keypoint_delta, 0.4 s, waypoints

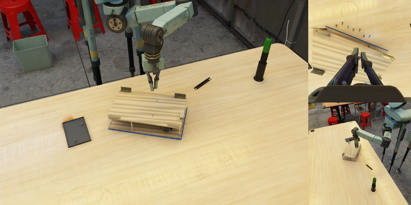R -25 822 993, 0 100 -1, 99 0 16, 6. Base. Camera 1713, -2 68 73, 100 3 0

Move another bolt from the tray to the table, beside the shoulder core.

R558535531505501507493501496
